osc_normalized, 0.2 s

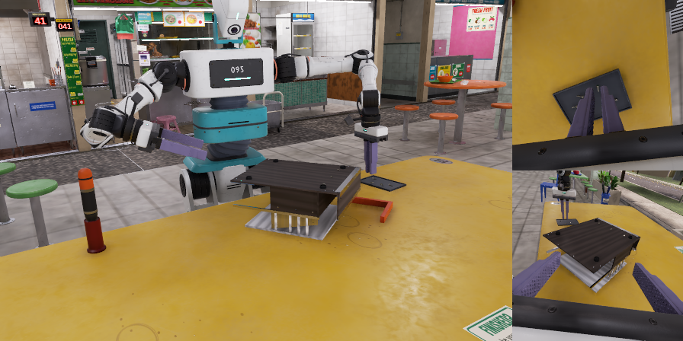R 487 -247 237, 20 91 -35, 98 -21 0, 128. L 401 405 56, 0 7 -100, -100 0 0, 12. Base. Camera 1559 -531 500, -88 37 -29, 40 92 -4

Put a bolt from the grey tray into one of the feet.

[-0.003, -0.002, -0.002, 0.000, 0.000, 0.000, -1.00, 0.003, 0.082, -0.041, -0.002, 0.004, -0.020, 0.81, 0.000, 0.000, 0.000]
